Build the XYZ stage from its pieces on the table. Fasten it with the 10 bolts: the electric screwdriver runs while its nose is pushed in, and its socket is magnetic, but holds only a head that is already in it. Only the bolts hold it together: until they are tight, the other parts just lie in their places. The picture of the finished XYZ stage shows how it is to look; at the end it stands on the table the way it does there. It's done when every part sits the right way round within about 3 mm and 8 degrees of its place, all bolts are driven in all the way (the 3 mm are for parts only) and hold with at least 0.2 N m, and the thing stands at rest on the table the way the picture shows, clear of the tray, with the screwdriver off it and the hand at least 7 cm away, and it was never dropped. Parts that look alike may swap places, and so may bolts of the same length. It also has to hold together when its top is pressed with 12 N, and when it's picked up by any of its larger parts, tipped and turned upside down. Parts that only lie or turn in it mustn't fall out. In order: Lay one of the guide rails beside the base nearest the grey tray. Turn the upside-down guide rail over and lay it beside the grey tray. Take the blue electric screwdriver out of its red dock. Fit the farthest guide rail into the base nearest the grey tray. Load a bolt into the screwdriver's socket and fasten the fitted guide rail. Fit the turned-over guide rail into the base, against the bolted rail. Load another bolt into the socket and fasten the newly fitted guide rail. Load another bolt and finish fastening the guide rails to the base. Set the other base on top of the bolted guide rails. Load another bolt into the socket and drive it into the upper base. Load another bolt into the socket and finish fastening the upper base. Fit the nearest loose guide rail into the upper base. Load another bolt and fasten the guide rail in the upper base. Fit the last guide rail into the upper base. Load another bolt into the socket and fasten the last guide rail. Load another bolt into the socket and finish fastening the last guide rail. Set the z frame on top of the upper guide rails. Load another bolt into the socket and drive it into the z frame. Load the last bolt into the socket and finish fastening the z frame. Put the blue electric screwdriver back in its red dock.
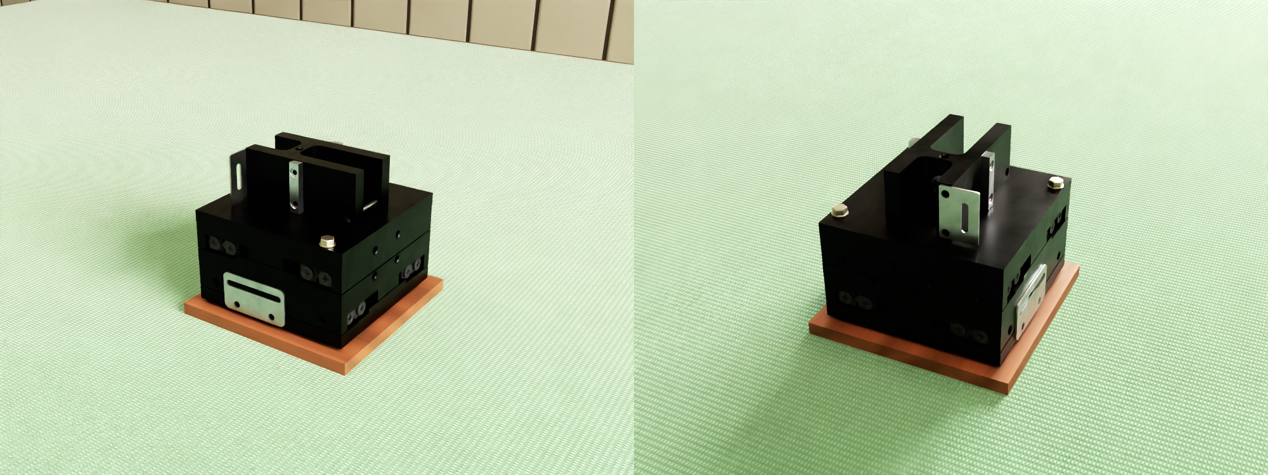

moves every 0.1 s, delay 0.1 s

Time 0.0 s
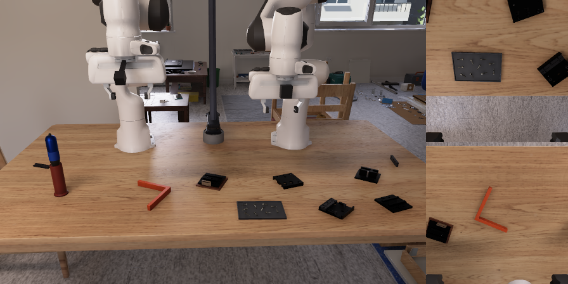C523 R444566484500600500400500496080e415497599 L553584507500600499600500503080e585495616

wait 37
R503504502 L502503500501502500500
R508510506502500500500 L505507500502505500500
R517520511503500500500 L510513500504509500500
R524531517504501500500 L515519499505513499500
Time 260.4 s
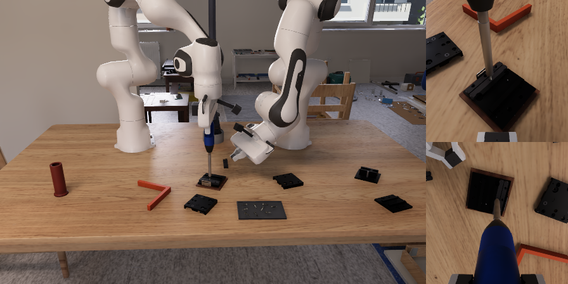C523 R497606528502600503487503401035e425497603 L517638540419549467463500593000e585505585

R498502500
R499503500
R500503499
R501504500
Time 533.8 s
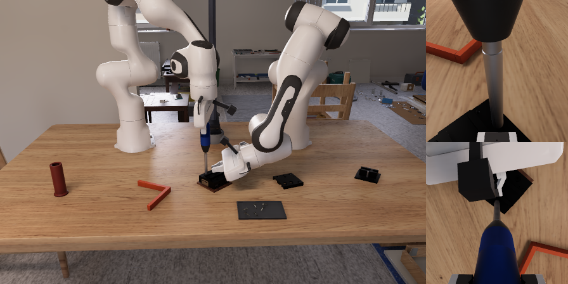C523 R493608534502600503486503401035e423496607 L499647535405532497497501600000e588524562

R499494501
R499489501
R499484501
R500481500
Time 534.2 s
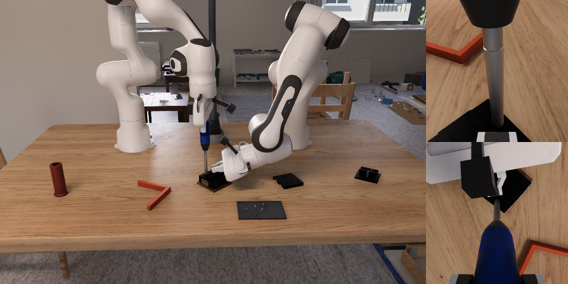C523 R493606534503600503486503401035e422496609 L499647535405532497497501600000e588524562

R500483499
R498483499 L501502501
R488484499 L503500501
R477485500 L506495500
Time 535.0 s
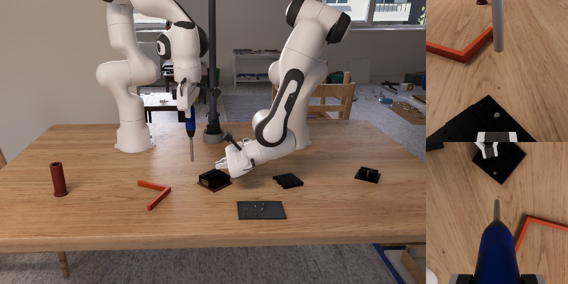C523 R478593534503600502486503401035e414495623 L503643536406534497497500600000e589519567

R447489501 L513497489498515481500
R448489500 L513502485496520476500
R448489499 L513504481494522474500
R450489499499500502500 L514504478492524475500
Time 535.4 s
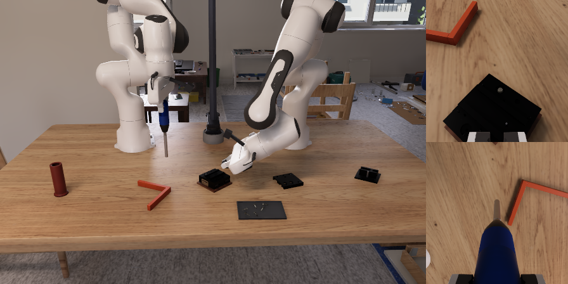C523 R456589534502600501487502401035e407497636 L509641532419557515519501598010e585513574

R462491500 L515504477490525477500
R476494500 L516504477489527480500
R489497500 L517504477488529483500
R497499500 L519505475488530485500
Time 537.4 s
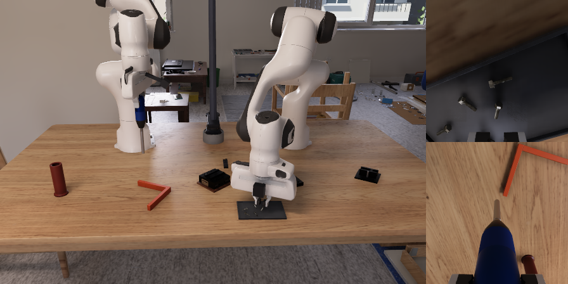C523 R439585534500600501487500401035e404499644 L539653487500600499592500461010e577524564

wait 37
L500501500
L500502501500501500500
L500502501500503500500
L500503500500505500500
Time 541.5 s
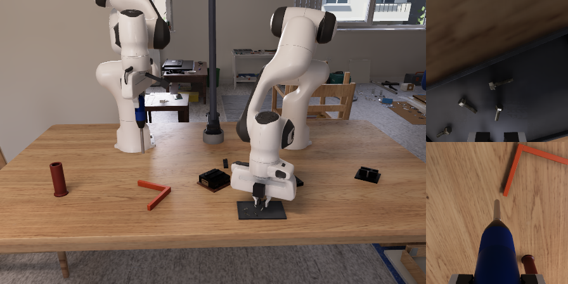C523 R439585534500600501487501401035e404499644 L539654487500600499592500460010e577524564

L500505499500506500500
L500506500500506500500
L500506500499506500500
L500506501499506500500
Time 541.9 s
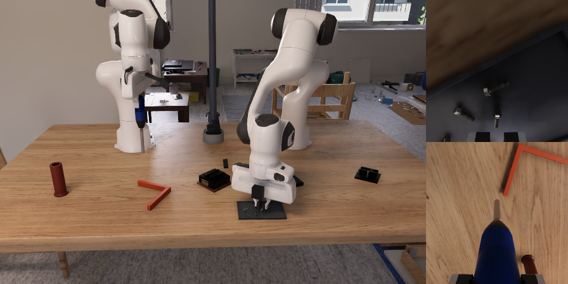C523 R439585534500600501487500401035e404499644 L539656487500600499588500452010e577525563

L500505501500505500500
L500503500
L500502500
L500502500
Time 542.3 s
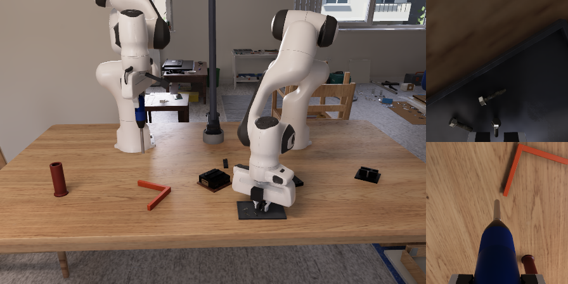C523 R439585534500600501487500401035e404499644 L539658487500600499585500447010e577527562

L500502500
hold
L500501501
L500501500
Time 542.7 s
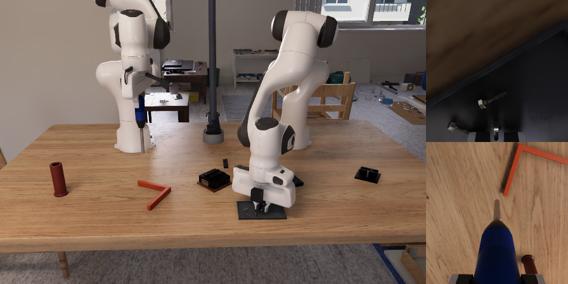C523 R439585534500600501487501401035e404499644 L539658487500600499585500447010e577527561

L500501500
L500501500
hold
hold
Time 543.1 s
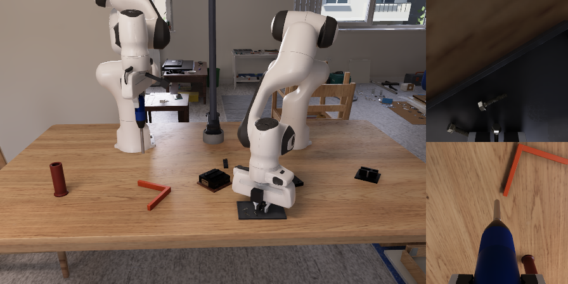C523 R439585534500600501487501401035e404499644 L539659487500600499585500447010e577527561

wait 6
L500500500500500500497
L500500500500500500508
hold
L500500500500500500497
L500500500500500500497
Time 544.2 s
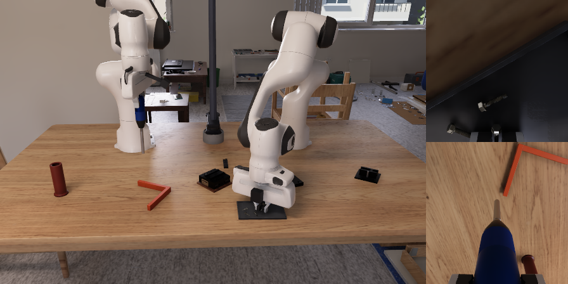C523 R439585534500600501487501401035e404499644 L539659487500600499585500447008e577527561

hold
hold
hold
hold
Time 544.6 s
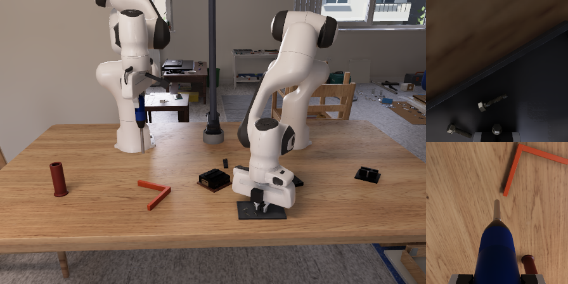C523 R439585534500600501487501401035e404499644 L539659487500600499585500447002e577527561

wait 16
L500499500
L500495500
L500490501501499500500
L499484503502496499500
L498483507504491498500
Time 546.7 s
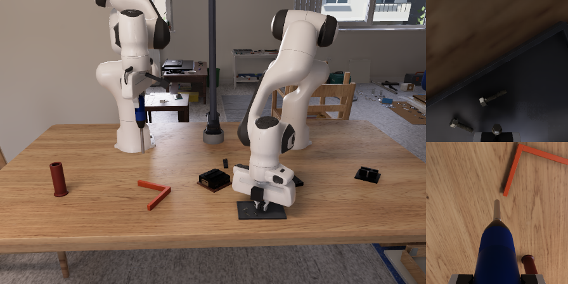C523 R439585534500600501487501401035e404499644 L539657487500600499585500448002e577526562

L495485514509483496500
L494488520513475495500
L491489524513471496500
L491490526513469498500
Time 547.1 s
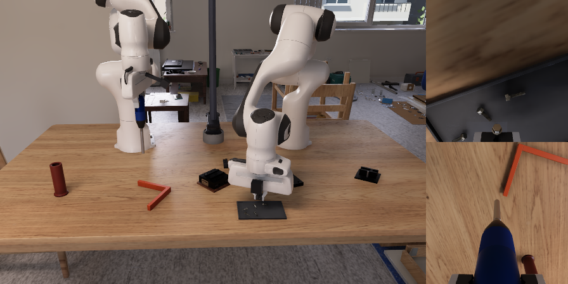C523 R439585534500600501487501401035e404499644 L537651493503599511595501470002e576522566

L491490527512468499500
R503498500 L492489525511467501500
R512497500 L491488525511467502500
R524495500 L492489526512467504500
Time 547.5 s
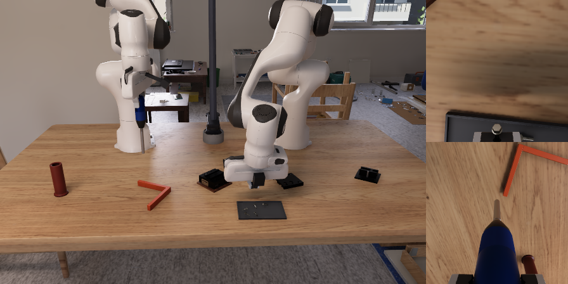C523 R439585534500600501487501401035e404499643 L533646504494596528598501518003e576518570

R538493500499500500500 L491489526512468506500
R549492500499500499500 L491490525512469508500
R554492500 L490490524513470511500
R554491499 L491490523514471514500
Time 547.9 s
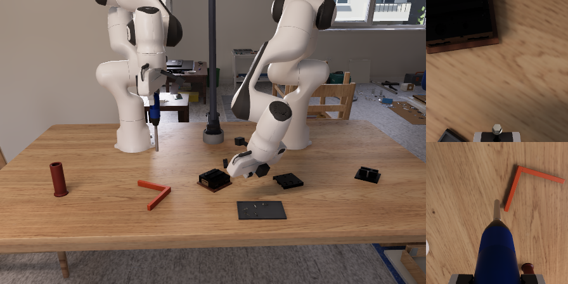C523 R454583534500600500486500401035e406497639 L529641515471589535578501562002e579513575

R553490499 L492489520513473517500
R553490499 L493489518512474520500
R554491498 L493489518512476523500
R555491499500500498500 L493490517511478525500
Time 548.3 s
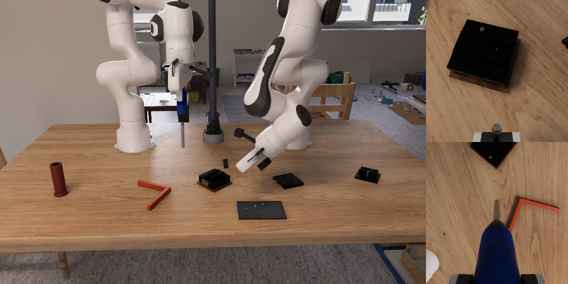C523 R477579534500600500486500401035e411495630 L525637524437572531546502589002e585509579

R555491501 L493491516508479527500
R554490502 L495492514506480529500
R554490503 L496492512505482529500
R551492502 L497492510504485527500
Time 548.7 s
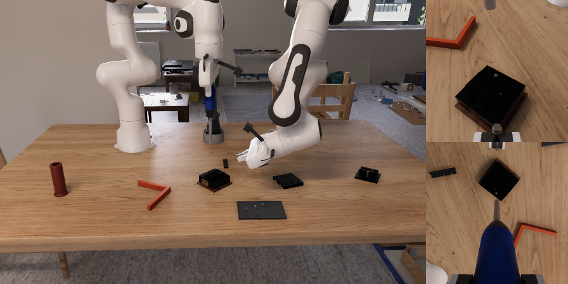C523 R501576534501600500486500401035e419495618 L522633532409538513515502599002e591510578

R544496501 L498494507502489520500
R533501500500499499500 L500498504501492513500
R518508499 L500499501
R507512498
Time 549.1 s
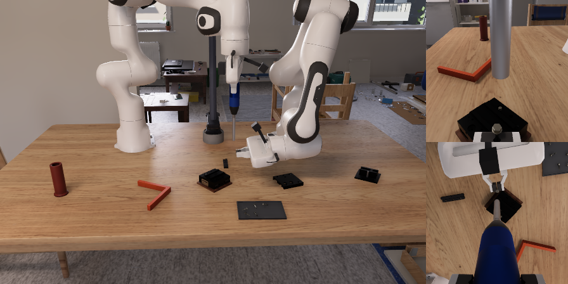C523 R520574535501600500487500401035e426497607 L521630535401510497497501600002e598514572

R501511499
R500506500
hold
hold
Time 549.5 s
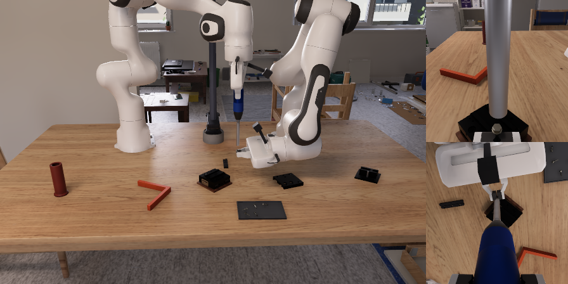C523 R522579535502600500487500401035e427497605 L521630535400508496497501600002e598515572

hold
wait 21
R500500500
R499502500
R498504500
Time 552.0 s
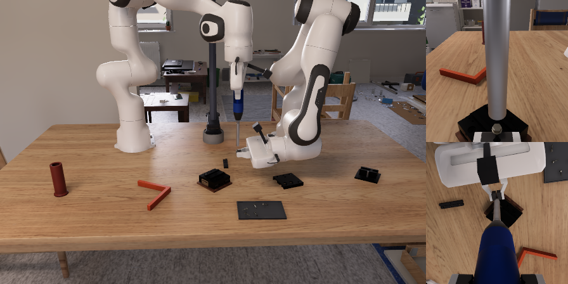C523 R522579535502600500487500401035e427497605 L521631535400508497497501600002e598515572

R499505500
R500505500
R501504500
R501503500
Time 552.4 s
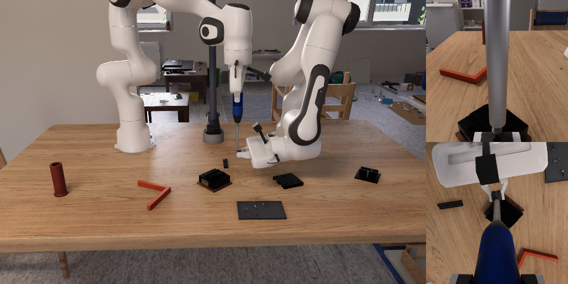C523 R521581535502600500487500401035e428498605 L521631535400508497497501600002e598515572

R500502500
hold
R499500500
hold
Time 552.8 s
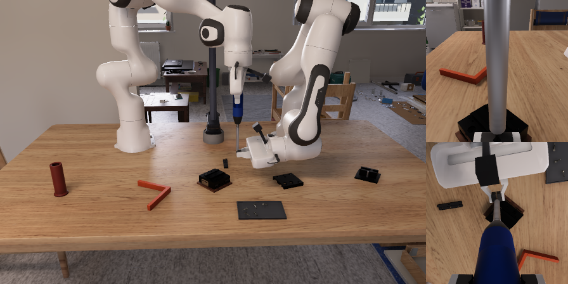C523 R521582535502600500487500401035e428498604 L521631535400508497497501600002e598515572

hold
R500499499
R501499499
R501500499
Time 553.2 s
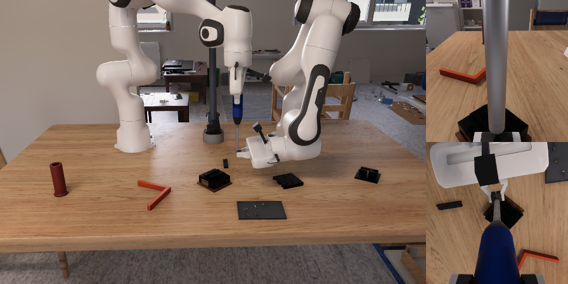C523 R521583535502600500487500401035e428498604 L521631535400508497497501600002e598515572

R501500500
R501500501
L500499500
R500500501
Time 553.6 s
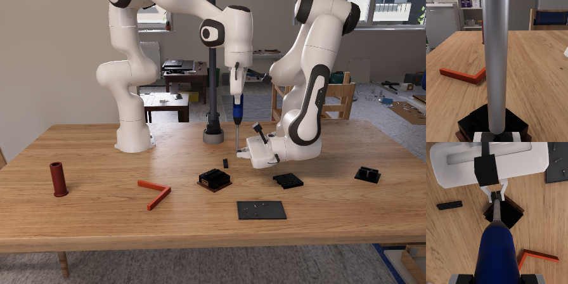C523 R521583535501600500487500401035e428498604 L521631535400508497497501600002e598515572

R499500501
hold
R499501500
R500502499
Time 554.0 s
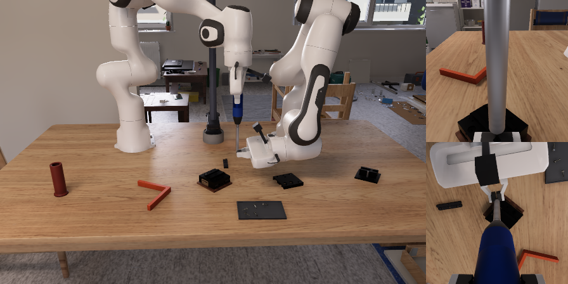C523 R521583535502600499487500401035e428498605 L521631535400508497497501600002e598515572

R500504499 L500499500500500501500
R500505500
R500506500
R500506500
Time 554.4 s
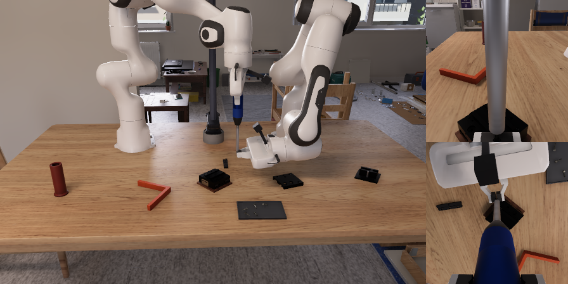C523 R521583535502600500487500401035e428498604 L521631535400508497497500600003e598515571

hold
hold
R499501501
R499500501
